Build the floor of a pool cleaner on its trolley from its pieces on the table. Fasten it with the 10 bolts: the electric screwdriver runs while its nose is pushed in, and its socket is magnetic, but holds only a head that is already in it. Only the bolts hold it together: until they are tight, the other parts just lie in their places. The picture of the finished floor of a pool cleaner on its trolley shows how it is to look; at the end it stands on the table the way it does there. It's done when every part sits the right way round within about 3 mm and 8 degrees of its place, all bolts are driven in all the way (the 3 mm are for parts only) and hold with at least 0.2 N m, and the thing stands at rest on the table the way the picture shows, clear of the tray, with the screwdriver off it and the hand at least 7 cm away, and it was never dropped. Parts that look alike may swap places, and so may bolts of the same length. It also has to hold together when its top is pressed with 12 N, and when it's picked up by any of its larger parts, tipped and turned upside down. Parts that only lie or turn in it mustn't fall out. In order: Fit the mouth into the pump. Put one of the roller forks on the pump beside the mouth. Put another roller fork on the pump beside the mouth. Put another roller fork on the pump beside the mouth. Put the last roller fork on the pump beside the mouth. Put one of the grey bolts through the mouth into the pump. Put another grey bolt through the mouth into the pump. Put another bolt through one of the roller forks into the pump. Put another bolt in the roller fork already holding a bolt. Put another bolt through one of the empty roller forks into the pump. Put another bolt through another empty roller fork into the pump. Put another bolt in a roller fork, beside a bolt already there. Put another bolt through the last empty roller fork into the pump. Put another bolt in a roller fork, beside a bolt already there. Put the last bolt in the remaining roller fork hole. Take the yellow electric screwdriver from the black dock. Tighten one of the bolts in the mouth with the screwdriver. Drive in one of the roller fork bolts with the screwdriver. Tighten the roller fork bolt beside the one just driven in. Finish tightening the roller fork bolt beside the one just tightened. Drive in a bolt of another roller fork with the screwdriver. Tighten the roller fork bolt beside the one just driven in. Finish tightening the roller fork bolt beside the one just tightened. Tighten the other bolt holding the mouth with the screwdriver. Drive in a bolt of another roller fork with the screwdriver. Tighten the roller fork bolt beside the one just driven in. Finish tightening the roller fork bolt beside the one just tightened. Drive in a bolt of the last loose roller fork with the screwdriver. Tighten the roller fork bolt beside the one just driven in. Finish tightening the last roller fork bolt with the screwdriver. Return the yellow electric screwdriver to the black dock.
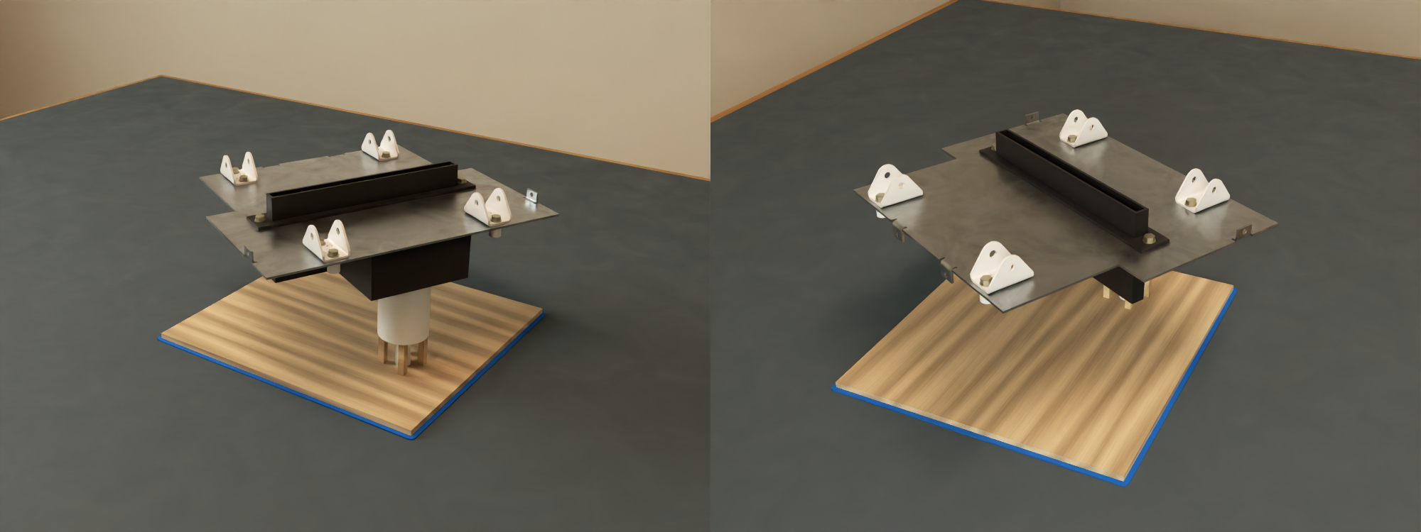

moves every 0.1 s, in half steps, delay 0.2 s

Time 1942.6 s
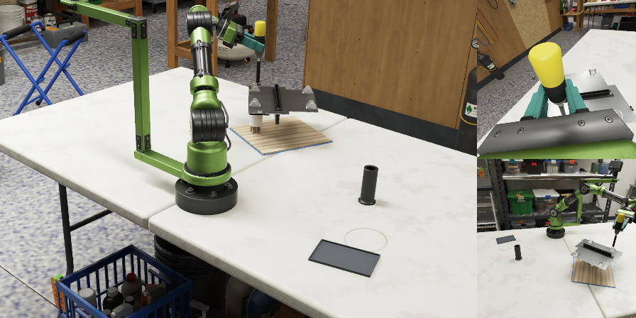C526 R530639771591540499499499400034e482609694

R483484500
R483518500
R484542501e502504504
R487548501
R493538500
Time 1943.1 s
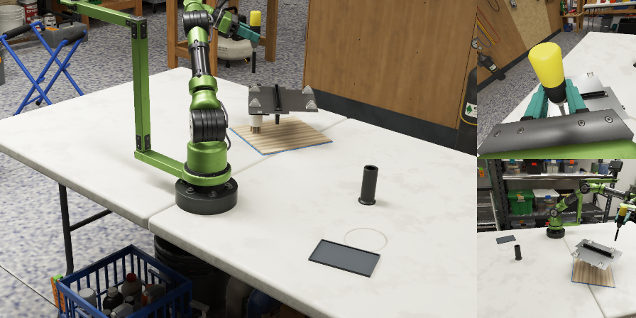C526 R525641771592540499500500400034e481610694

R496522499
R499510502
R500502500
hold
R500498500
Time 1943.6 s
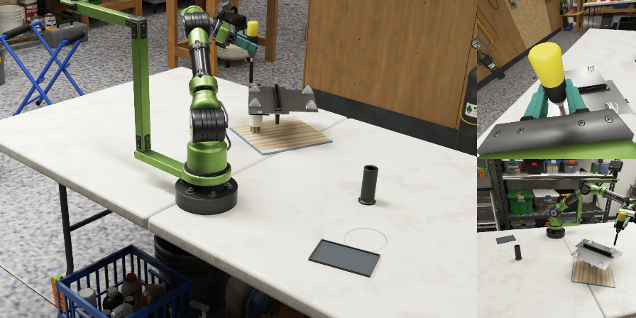C526 R525646771592540499499499400034e481610695

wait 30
R494500498502500494500
R485504497502500487500
R478506497503500482500
R478506497503500482500
R478504497503500482500e489508505
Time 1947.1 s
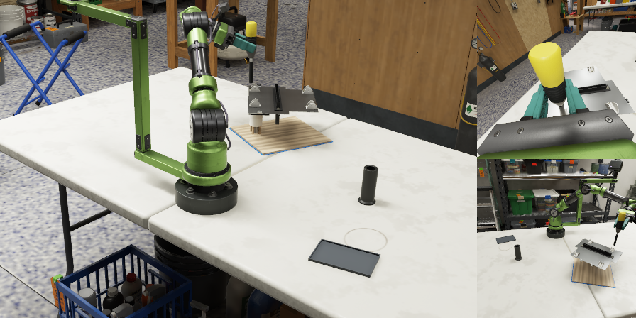C526 R523646770594535500500501400034e478611695

R481506496503500482500
R485508497503500485500e497510508
R491510499501500491500
R497512500501500496500
R500510500
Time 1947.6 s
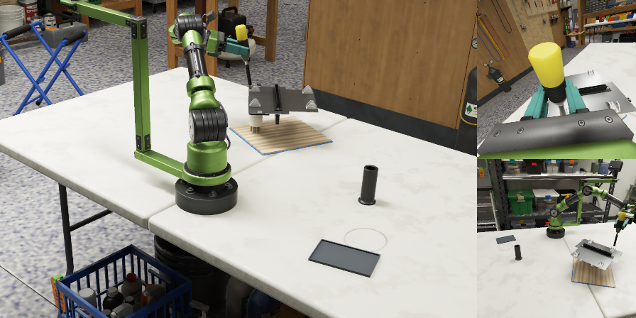C526 R518649770598520501500504400034e476613696

R503506500
hold
R500500500
hold
hold
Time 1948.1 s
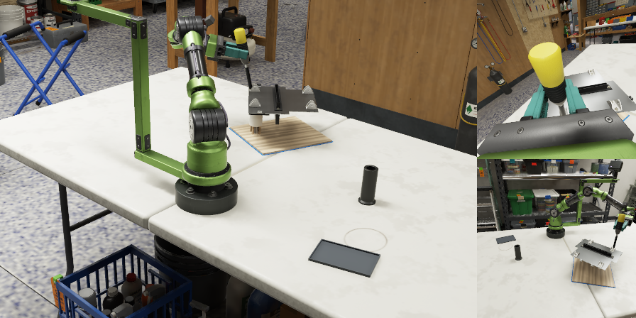C526 R518650770598519501500504400034e476614697

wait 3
R500500500
R502504501
R502506501
R502506501
R500508500
R502510501
R503512500
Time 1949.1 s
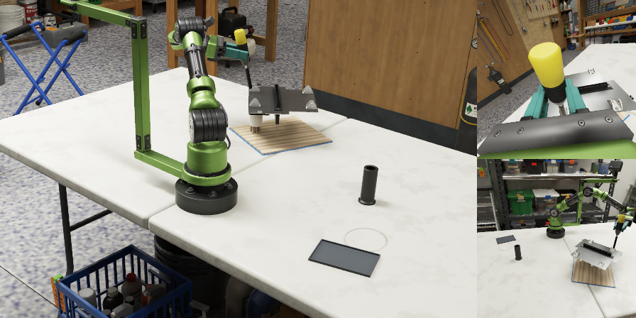C526 R518651770598519501500504400034e476614697

R503512500
hold
hold
hold
hold
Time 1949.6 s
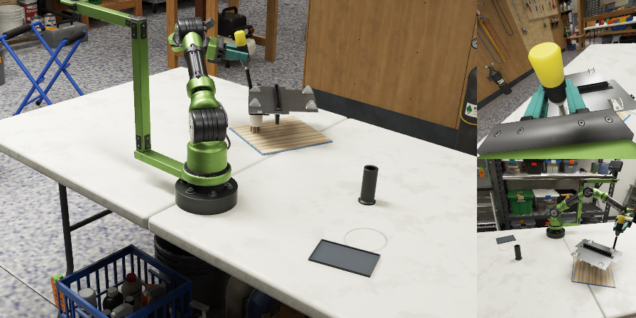C526 R518652770598518501500504400034e476615697

hold
hold
hold
hold
R500504500
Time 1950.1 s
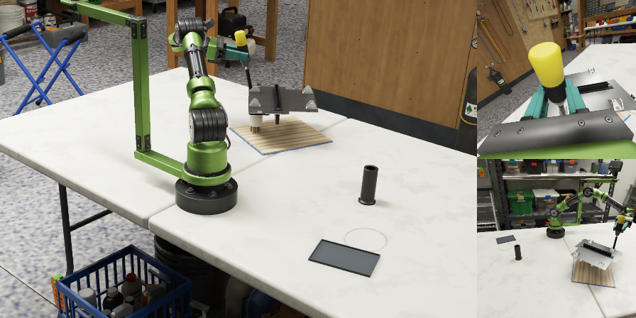C526 R518652770598518501500504400034e476615697

R500500500
R500496500
R498496499
R498494499
hold
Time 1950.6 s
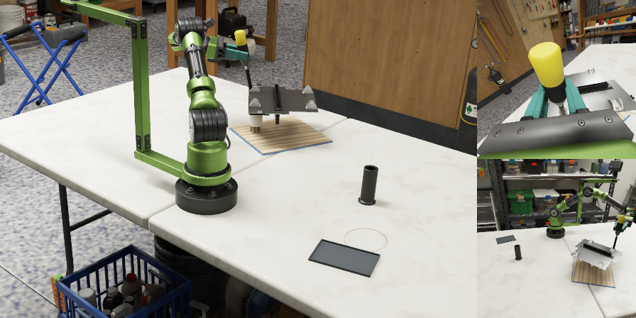C526 R518652770598519501500504400034e476615697

hold
R500502500
R500504497
hold
R500500497499500502500
